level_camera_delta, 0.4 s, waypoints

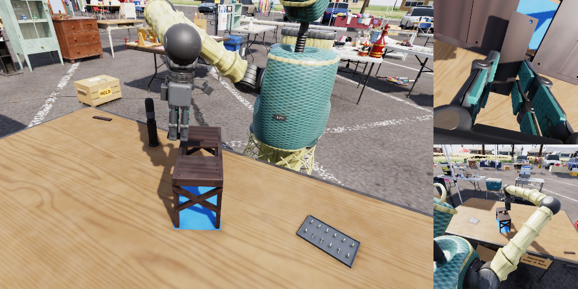R -91 322 582, -7 100 0, 5 1 -100, 28. Base. Camera 564, 3 53 85, 100 -5 0

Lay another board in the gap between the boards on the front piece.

R540519476499504500473 B500500500
